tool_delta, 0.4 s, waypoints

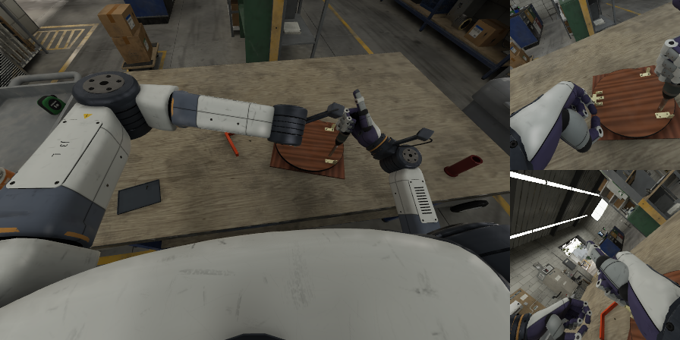R 230 358 383, -99 -9 9, 10 -17 98, 0, tips 68 94 80, 22 35 64, 5 32 59, -11 29 55, -27 35 67. L 128 428 358, 33 94 5, 13 0 -99, 0, tips 18 -38 107, 19 -57 108, 6 -43 74, -10 -40 66, -21 -39 60. Base. Camera 605, 0 87 50, 100 0 0

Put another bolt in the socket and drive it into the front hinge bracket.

R514502501500499500500t496502500i500501497m499504498r500503496l500501497 L486488504498499506500t500500500i500501500m500499500r500500500l501500499 B500500500
